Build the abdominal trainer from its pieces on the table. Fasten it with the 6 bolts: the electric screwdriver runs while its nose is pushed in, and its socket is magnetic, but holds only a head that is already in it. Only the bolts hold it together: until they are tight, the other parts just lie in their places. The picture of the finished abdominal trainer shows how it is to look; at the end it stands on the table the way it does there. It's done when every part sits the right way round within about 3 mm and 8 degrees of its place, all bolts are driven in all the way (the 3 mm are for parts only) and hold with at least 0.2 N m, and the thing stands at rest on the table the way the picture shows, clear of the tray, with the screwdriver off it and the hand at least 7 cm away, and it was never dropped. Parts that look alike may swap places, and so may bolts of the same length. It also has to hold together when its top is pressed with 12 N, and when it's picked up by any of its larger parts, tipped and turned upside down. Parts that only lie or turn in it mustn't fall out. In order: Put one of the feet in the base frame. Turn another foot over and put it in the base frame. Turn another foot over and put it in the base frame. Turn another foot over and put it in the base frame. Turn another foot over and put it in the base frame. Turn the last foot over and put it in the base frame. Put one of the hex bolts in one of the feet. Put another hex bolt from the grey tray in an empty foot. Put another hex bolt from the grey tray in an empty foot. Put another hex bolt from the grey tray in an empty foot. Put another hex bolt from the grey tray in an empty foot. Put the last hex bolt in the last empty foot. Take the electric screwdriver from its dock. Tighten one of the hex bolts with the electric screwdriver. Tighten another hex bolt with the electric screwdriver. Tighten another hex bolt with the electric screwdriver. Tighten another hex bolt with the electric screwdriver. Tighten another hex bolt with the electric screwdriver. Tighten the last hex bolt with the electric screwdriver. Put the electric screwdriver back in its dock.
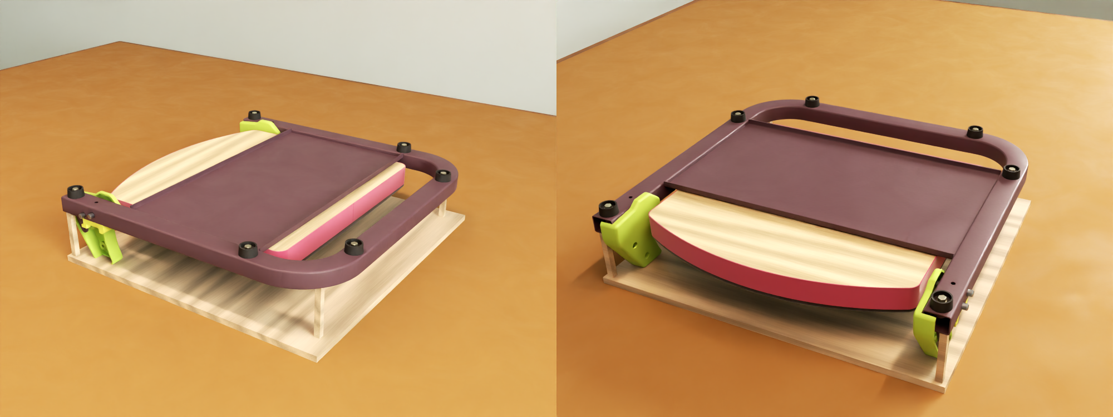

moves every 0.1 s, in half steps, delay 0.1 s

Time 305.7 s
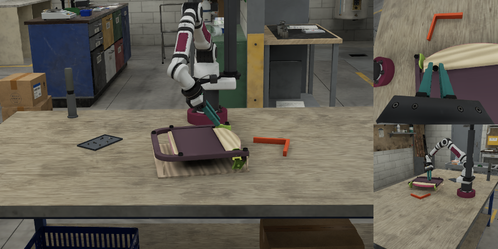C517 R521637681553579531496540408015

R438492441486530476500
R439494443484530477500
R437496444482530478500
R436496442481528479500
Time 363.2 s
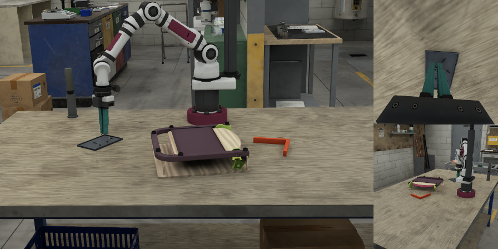C517 R414657719497600495580500440006

R551474484513514474500
R557476483515516470500
R562476483516516468500
R563476484516518468500
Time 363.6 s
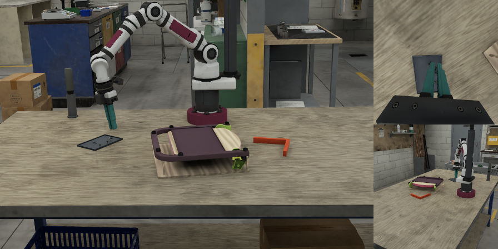C517 R425651716514599504573492432006

R563478484516518468500
R562480483516516468500
R563480482516516468500
R561482481516518468500
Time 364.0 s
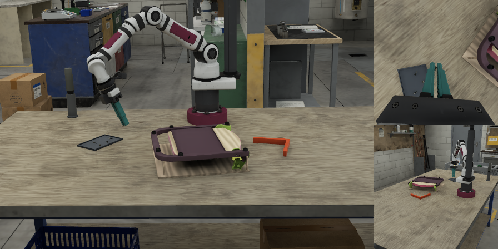C517 R438647713536592512562486423006

R561484481515518466500
R561484481515516466500
R561484481514516469500
R562484483516518468500
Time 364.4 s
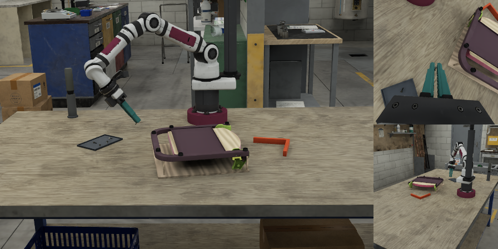C517 R451643709558580516548482414006

R561482481516518468500
R557480478516518468500
R556482477516516468500
R556486477516516468500
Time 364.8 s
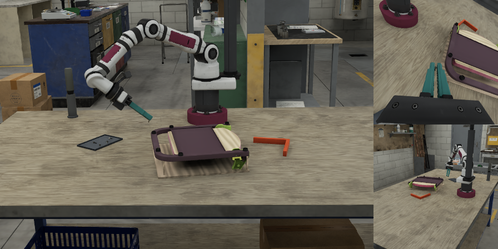C517 R464639705575564516533484407006

R556488477515516470500
R555490479513516471500
R550492482513516474500
R542494485512514477500
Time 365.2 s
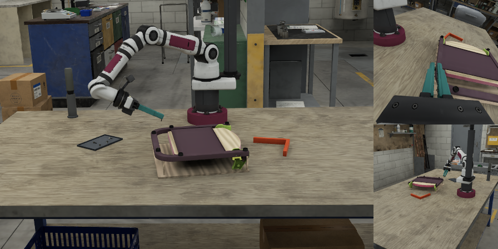C517 R476636700589545513520488403006

R532500488510510481500
R526504489507508484500
R517510493506506490500
R508518498501504495500
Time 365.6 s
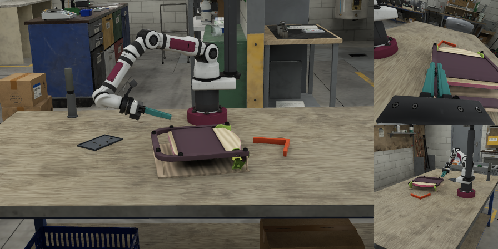C517 R482636698594532509512493401006

R502518499
hold
hold
hold
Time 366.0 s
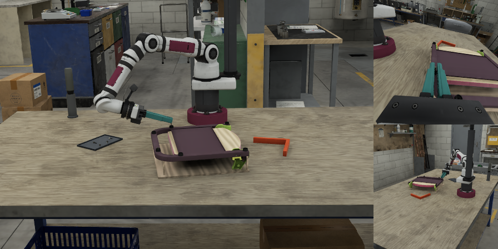C517 R483639698595531508510493401006

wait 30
R500502500
hold
R500504500
hold
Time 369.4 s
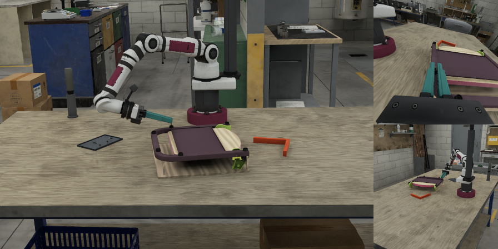C517 R483639698595531508510493401006

hold
R501502502
hold
R500502500
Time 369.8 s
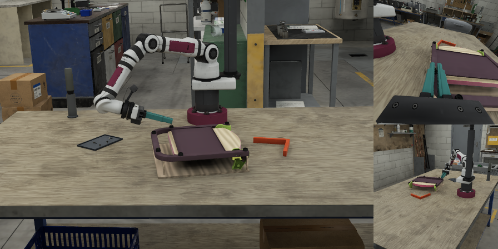C517 R483639698595531508510493401006

R500502500
R500504500
hold
R500502500
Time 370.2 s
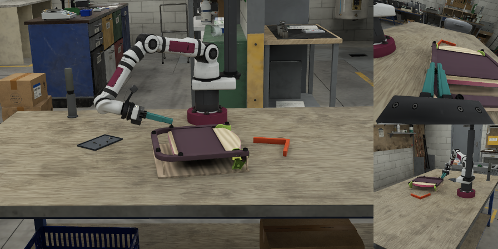C517 R483640698595531508510493401006

R500502500
R500502500
R500502500
R500502500
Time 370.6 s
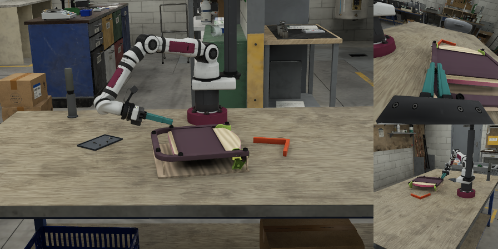C517 R483640698595531508510493401006

R500504500
hold
R501502502
R501502502
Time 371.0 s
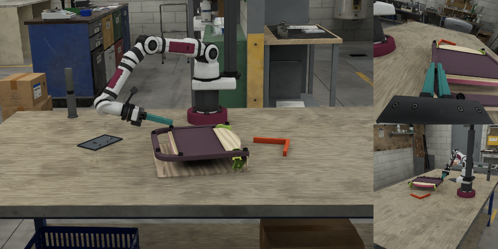C517 R483641698595531508510493401006

R500502500
R500502500
hold
hold
hold
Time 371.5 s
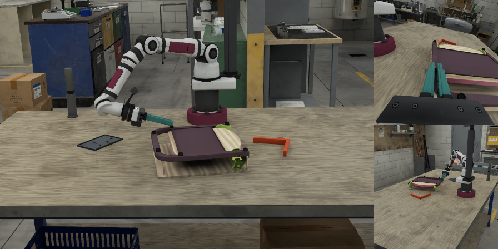C517 R483641698595531508510493401006

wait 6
R501500497
hold
hold
R502500499
hold
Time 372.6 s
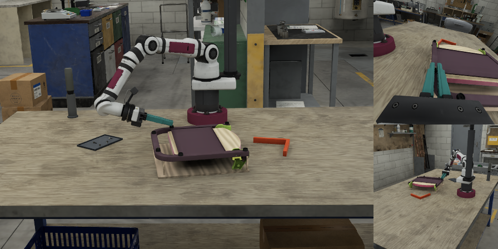C517 R483641698595531508510493401006

hold
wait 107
R500500500500500500514
R500500500500500500505
hold
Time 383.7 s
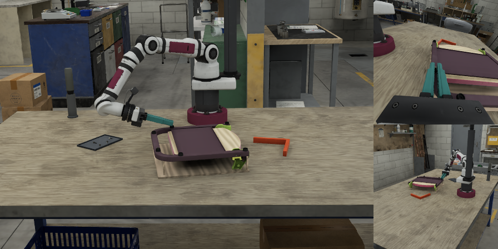C517 R483641698595531508510493401006

hold
R500498500
R500488500
R499480503
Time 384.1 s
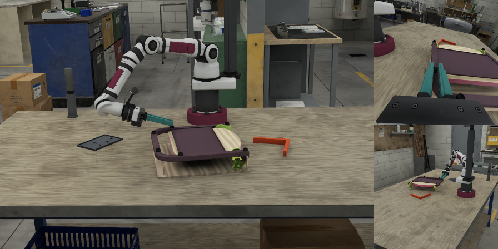C517 R483641698595531508510493401011

R493482504498496504500
R486488504492492507500
R475496505487484510500
R467504507483480515505
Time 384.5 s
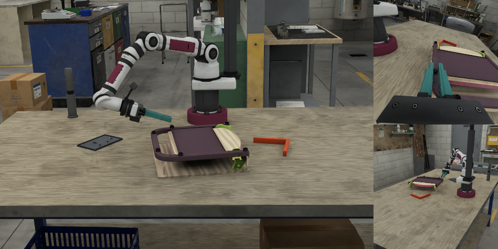C517 R481638698593535510514490402011

R464508509481476518500
R461510513479476519500
R459512512479474519497
R458512511477474520500
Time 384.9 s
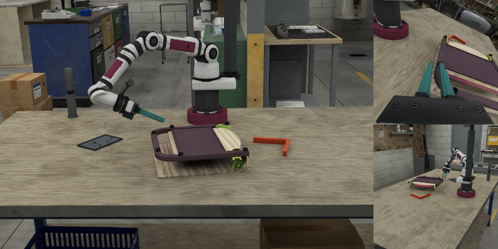C517 R473640701586548519533479408016

R457512509477474520500
R454510508477474520500
R455512510479472519500
R455514510479474519500
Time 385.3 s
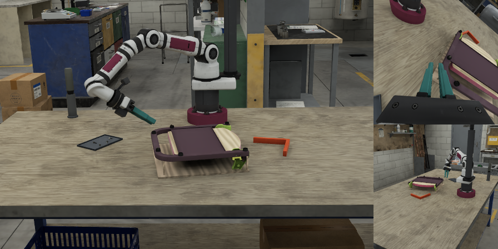C517 R464642703574563525552471420013

R455516510477474520500
R455516510477474520500
R457516509478474522500
R457516509478474522500
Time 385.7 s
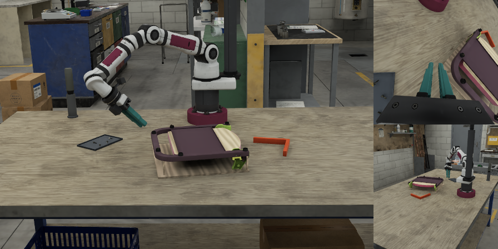C517 R454646705559576526570468437013

R456514507477474520500
R455514506477474520500
R455512506478474522500
R456512505478474522500
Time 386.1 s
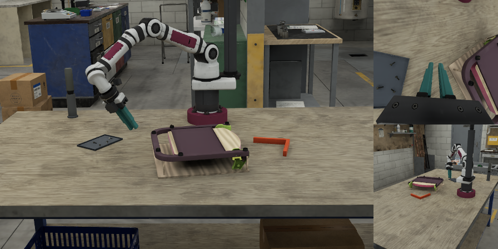C517 R444649706542588522585470457013

R457512506479474519500
R456512507479474519500
R455512506477474520500
R455514506478474522500
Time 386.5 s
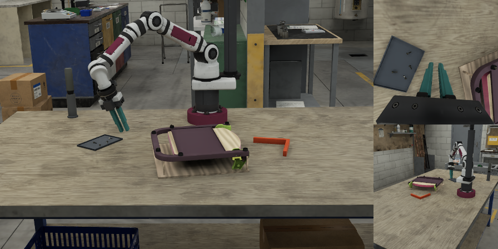C517 R435652707526596514595477478013

R455514506478474522500
R455512506477476520500
R458512504481478518500
R463512503482480517500
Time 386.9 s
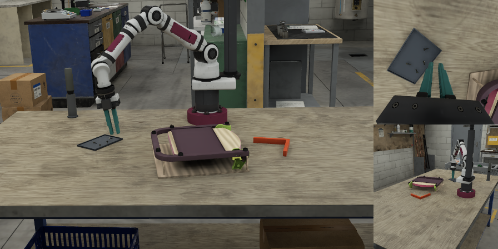C517 R425654708511599501599489498013

R469514502485482514500
R475514501488484512500
R483516498492490509500
R488518500494494506500
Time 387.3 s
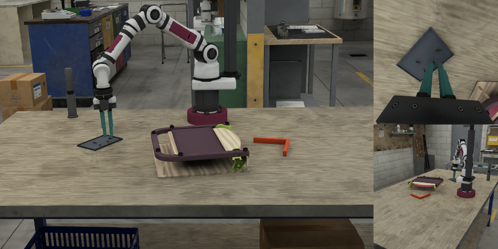C517 R419657708502600492599499511013

R494514501
hold
hold
hold
hold
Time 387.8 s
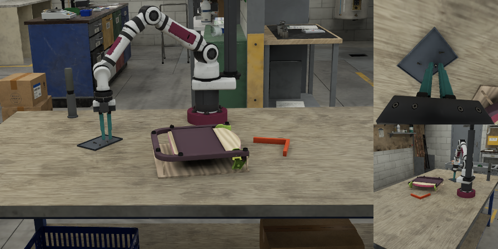C517 R418659708500600491599501513013

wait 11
R501502502
R501504502
R501506502
R500508500
R500508500
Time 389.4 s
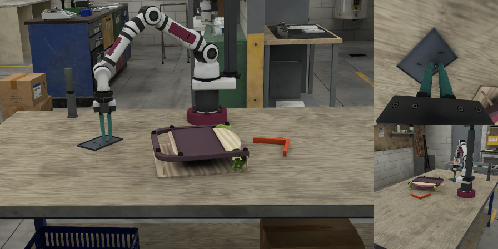C517 R418660708500600491599501513013

R501508502
R501508502
R500508500
R500506500
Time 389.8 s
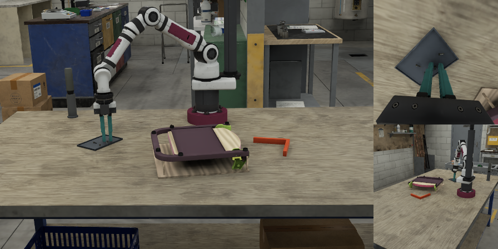C517 R419662708500600491599501513013

R500506500
R500500500
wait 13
R500500500500500500487
hold
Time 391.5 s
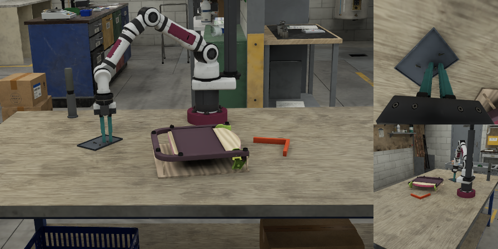C517 R418662708500600491599501513013

hold
hold
hold
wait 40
R500494500
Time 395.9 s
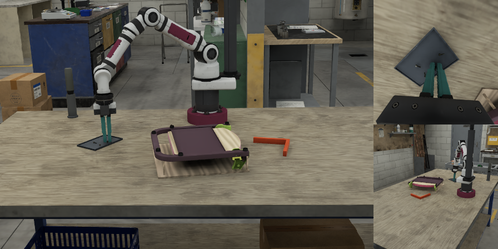C517 R418662708500600491599501513006

R500482500
R503472498502502499500
R509470495504506495500
R512472493508512491500
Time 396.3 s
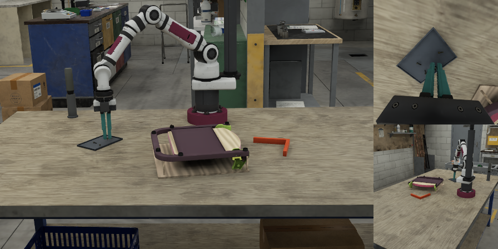C517 R419658708500600491599501512006

R517476493511518487500
R523480491514522485500
R528482488517526481500
R527484487517528478500
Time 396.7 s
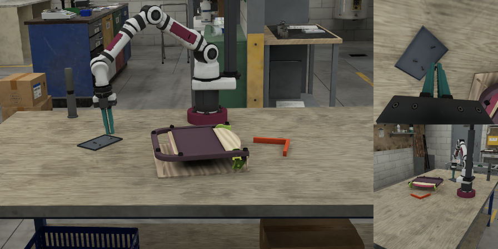C517 R423653706509600499600491498006

R529482486517528478500
R531484486518526480500
R531486489517526481500
R531486489517528481500
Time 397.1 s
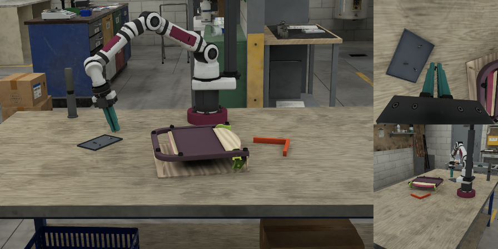C517 R429650704524597509595478476006

R531484489517528478500
R531486486517526478500
R530486485516526479500
R530486485517528481500
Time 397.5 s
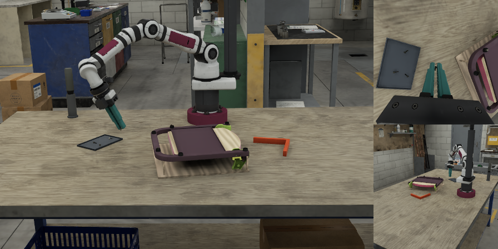C517 R436647701540591514584470455006

R530488487518528480500
R530488487517528478500
R530488485517528478500
R529488483517528478500
